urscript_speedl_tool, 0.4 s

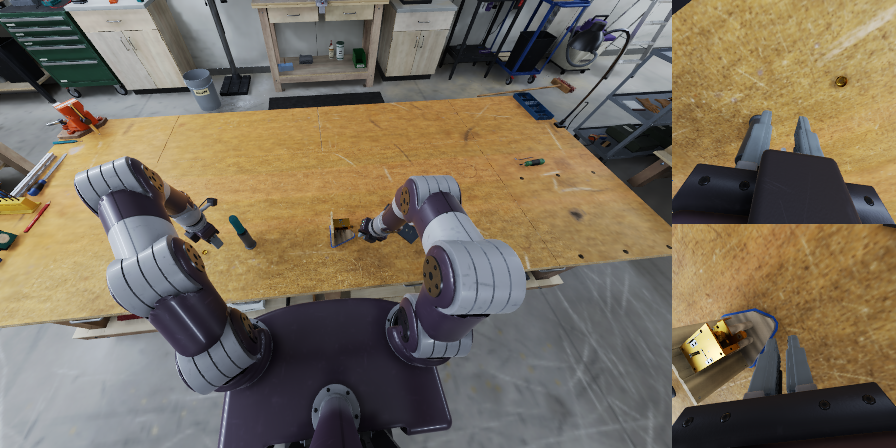R 110 774 447, -26 91 31, 90 35 -26, 12. L -439 720 385, 2 100 0, -86 2 51, 29. Base. Camera 846, 0 84 54, 100 0 0

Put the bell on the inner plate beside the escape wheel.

speedl(in_tool([0.000, -0.001, 0.000, 0.00, 0.00, 0.00]), a=5) # right
rq_move(223) # right
speedl(in_tool([0.051, 0.167, 0.110, 0.00, 0.01, -0.22]), a=5) # left
rq_move(175) # left
set_base([0.000, 0.000, 0.000])
